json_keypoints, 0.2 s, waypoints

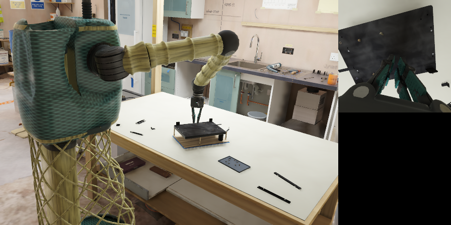R 713 -36 128, -2 -3 -100, -72 69 -1, 13. Base. Camera -456 -1370 800, 55 76 -34, 82 -57 4
{"arm": {"points": [714.9, -32.7, 247.9, 724.7, -47.2, 128.1, 701.1, -24.6, 127.9]}, "base": [0.0, 0.0, 0.000]}

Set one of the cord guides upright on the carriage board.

{"arm": {"points": [715.8, -33.6, 251.5, 724.7, -47.2, 131.6, 701.5, -25.2, 131.6]}}
